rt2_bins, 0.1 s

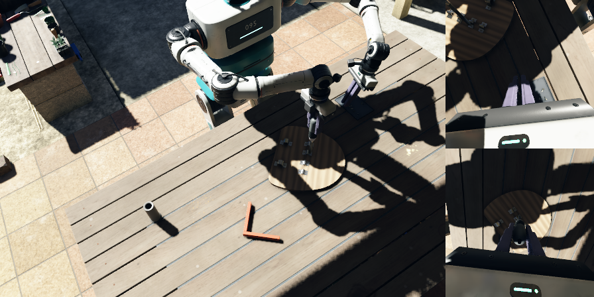R 498 33 184, 0 0 -100, 100 -1 0, 31. L 408 285 73, -9 -34 -94, -96 26 0, 8. Base. Camera 1113 -584 1287, -54 21 -81, 51 85 -12

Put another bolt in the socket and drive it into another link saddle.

0 128 128 128 128 128 128 212 126 141 123 148 121 122 237 128 128 128
